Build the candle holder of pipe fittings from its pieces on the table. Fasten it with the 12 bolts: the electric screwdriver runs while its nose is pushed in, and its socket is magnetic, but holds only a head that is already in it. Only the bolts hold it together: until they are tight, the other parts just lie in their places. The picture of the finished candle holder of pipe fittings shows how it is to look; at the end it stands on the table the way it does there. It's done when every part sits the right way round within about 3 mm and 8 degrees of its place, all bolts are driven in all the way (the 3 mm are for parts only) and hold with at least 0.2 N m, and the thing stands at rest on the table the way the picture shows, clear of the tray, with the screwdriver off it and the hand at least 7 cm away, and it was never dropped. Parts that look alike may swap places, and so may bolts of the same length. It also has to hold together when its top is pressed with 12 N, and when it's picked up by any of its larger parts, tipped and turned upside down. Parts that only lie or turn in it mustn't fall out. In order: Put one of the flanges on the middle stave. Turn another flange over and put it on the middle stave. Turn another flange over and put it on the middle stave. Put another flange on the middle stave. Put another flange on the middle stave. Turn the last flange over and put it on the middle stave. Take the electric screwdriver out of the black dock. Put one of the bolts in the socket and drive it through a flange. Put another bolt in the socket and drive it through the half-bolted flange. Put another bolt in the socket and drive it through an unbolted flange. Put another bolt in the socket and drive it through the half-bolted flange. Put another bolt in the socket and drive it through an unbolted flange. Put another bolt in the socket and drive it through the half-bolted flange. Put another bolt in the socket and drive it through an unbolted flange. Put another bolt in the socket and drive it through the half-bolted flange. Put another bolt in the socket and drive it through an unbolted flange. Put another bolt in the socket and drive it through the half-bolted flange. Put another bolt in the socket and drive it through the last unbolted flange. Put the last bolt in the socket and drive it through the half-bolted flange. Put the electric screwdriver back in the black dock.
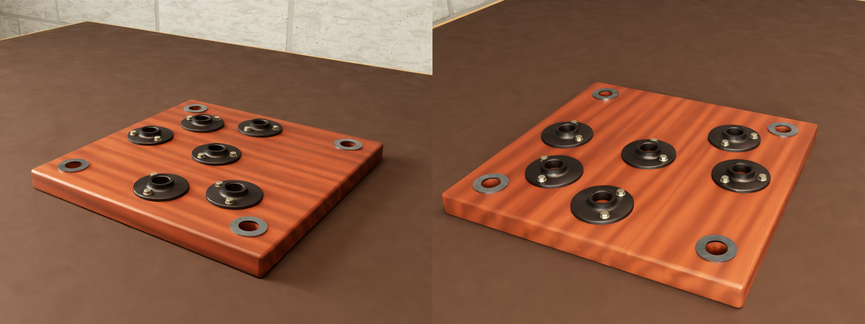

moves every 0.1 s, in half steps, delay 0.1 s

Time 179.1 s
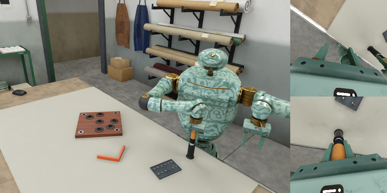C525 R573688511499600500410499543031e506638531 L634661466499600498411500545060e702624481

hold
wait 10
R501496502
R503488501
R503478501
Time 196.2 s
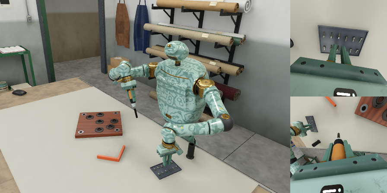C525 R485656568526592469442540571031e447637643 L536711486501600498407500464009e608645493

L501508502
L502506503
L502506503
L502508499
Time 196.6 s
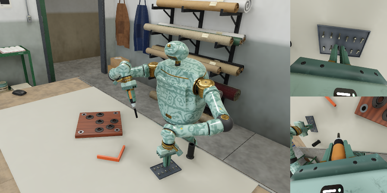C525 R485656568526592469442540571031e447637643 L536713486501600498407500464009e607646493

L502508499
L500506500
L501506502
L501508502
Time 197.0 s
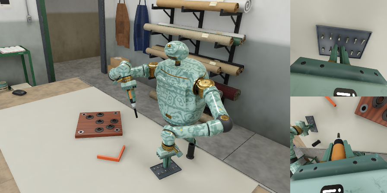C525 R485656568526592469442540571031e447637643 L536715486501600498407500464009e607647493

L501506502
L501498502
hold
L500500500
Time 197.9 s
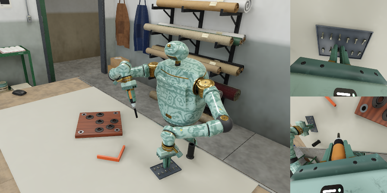C525 R485656568526592469442540571031e447637643 L536715486501600498407500464008e607647493

hold
hold
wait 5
L500490500
L502480499
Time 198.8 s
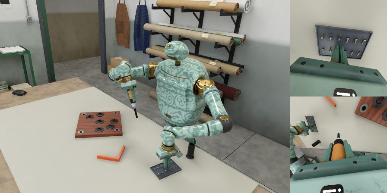C525 R485656568526592469442540571031e447638643 L536715486501600498407500464002e607647493

L502474499
L501474502
L499484503
L501494502
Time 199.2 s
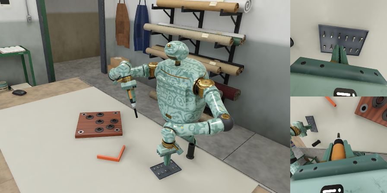C525 R485656568526592469442540571031e447637643 L536710486500600498407500464002e608645493

hold
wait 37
L501494502
L501474502
L498458508502500503500
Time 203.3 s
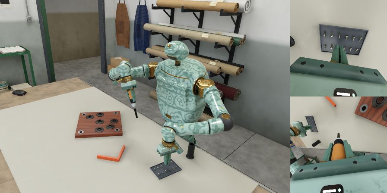C525 R485656568526592469442540571031e447637643 L536709486501600498407500464002e608645493

L483456535509496508500
L469464562518492515500
L457474581525490520500
L451482591529490522500
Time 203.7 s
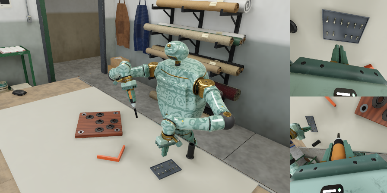C525 R485656568526592469442540571031e447637643 L531700496492599507408495460002e609642492

L447486596532490523500
L442484596535490524500
L444482595535490524500
L446480594534490522500
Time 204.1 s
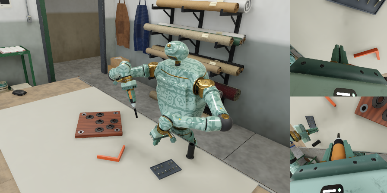C525 R485656568526592469442540571031e447637643 L518696519472591532414491450002e606646493

L446480594534490522500
L446480594534490522500
L447478596534490522500
L449478592534492519500
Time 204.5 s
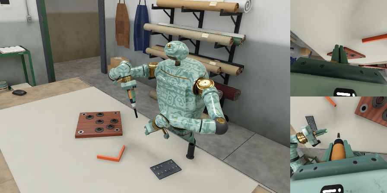C525 R485656568526592469442540571031e447637643 L507692537458577548418491443002e602651494

L454482580532492519500
L462486566525494515500
L475490549518496511500
L482492533514498508500
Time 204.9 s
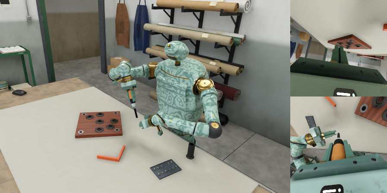C525 R485656568526592469442540571031e447637643 L498689553448560560422495438002e597660497

L489494520
L494496513504498502500
hold
hold
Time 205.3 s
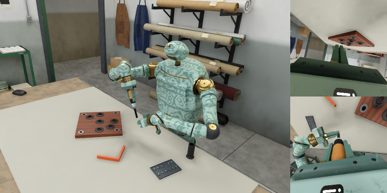C525 R485656568526592469442540571031e447637643 L496688557445555563423496436002e595663499

hold
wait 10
R501500502
R505506504498500501500
R507510505
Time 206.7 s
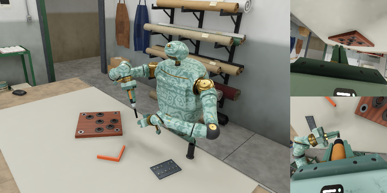C525 R486657568525592469441540570031e447638643 L496688557445555563423496436002e595663499

R511512503
R513512502
R509510499
R504506500
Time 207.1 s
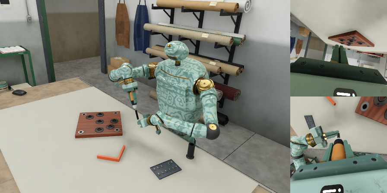C525 R488660568525592469441540570031e447640643 L496688557445555563423496436002e595663499

R503506501
R503504501
R502504499
R503504498 L501496502
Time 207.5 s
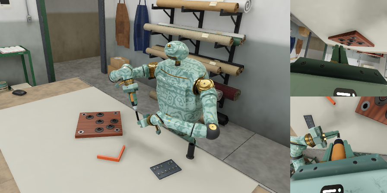C525 R488661568525592469441540570031e447641643 L496688557445555563423496436002e595663499

R503504498
R503504498
R503506498
R505508497
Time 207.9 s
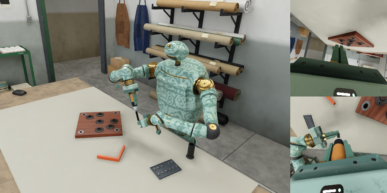C525 R488662567525592469441540570031e448641643 L496688557445556562423496436002e595662499

R505508497
R503508498 L499492503
hold
hold
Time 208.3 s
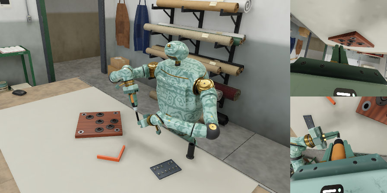C525 R488663567525592469441540570031e448642643 L496688557446556562423496436002e595662499

R501496502
R500492504
hold
L500496500501500502500
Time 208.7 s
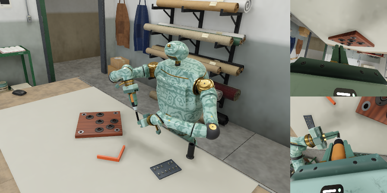C525 R488662567525591468441540570031e448641643 L496688557445555563423496436002e595663499

L500498500
hold
hold
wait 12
L501498502500500500515
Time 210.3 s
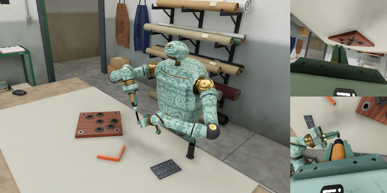C525 R488662567525591468441540570031e448641643 L496688557445555563423496436002e595663499

R501498502 L501498502500500500512
R498496501
R498494501
hold
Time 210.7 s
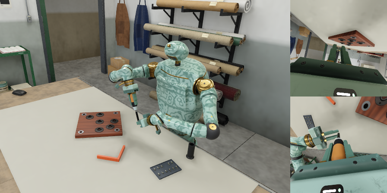C525 R488662567525592469441540570031e448641643 L496688557445555563423496437014e595663499

hold
R501496502
R498482508
R490466515 L502500499
R467472526502500503500e492482526 L513502486494500497500
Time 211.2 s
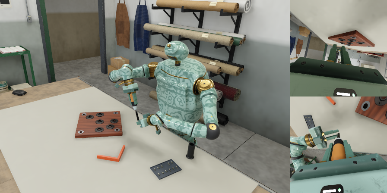C525 R487659568525592469441540570031e447638644 L496688557445555563423496437014e595663499

R440488537506500506500 L527506466487502494500
R422502541508500507500 L540510445479504487500
R413512541510500510500 L548514428472506484500
R411518545511502512500e497500543 L554516418468506481500
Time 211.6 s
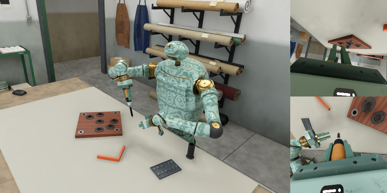C525 R476657575522593472440536572031e445637652 L501689550449564558422494438014e599658497

R410520548510502510500 L558518413467508480503
R410518548510500510500 L561518409467508480500
R409516546513500511500 L563518410466508478496
R411516545513500511500 L565518409466508478500
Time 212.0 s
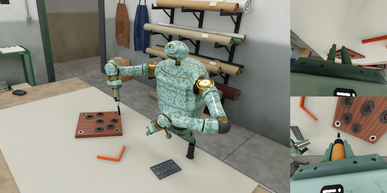C525 R455662585515597480438525574031e445636661 L513693531462582543418491444017e607649494

R409516546510500510500 L563518406468510477500
R408516549510500510500e502508520 L563518406468510477500
R409518551511500512500 L561518407468510477500
R409520551511500512500 L563518406470510476500
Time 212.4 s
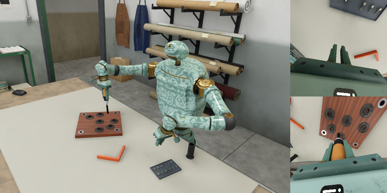C525 R433666597507599489437513576031e445637667 L529698508481596520412492453013e613642493

R410520548510500510500 L562516408470508476503
R421520539510500510500 L548524428475506480500
R438520529509500508500 L531536454482506485496
R462522518506500506500 L516538477490504490500
